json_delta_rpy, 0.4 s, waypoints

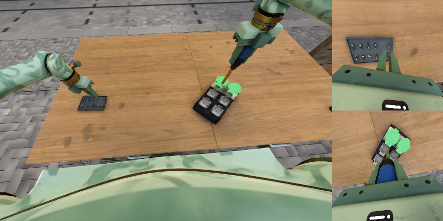R 486 -317 268, 1 -1 -100, 0 -100 1, 36. L 521 346 71, 3 -17 -99, -28 -95 15, 9. Base. Camera 142 -6 561, 45 -4 -89, -9 -100 0

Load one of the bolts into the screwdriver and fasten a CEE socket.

{"right": {"position": {"x": 0.0, "y": -41.6, "z": -18.8}, "rotation": {"roll": -0.3, "pitch": 0.0, "yaw": -0.1}, "grip": 0.24}, "left": {"position": {"x": 3.3, "y": 32.4, "z": -21.1}, "rotation": {"roll": 9.7, "pitch": 1.2, "yaw": 8.8}, "grip": 0.09}, "base": {"forward": -0.1, "left": 0.1, "turn_left": 0.0}}
